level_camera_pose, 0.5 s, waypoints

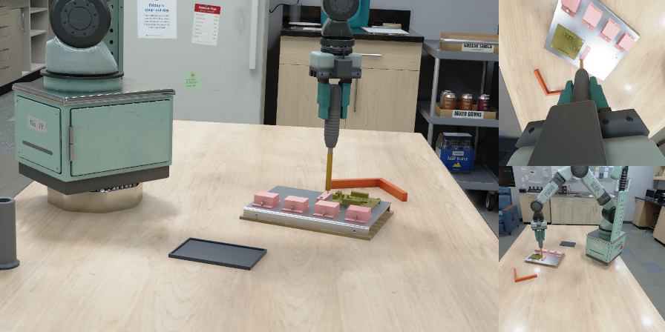R 184 298 1675, 1 100 0, -95 1 -32, 31. Camera 502, 1 24 97, 100 -4 0
R546574669501600500405501468031

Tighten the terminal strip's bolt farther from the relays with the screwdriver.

R546576669501600500405500468000
